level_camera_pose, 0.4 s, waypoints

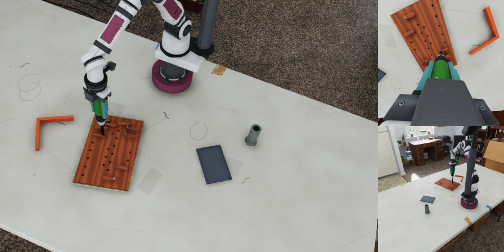R -184 1086 796, 0 100 0, -84 0 54, 34. Camera 1255, 9 82 57, 99 -11 0
R454771449500600500416500554034

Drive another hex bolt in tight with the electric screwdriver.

R454772449500600500416500554000
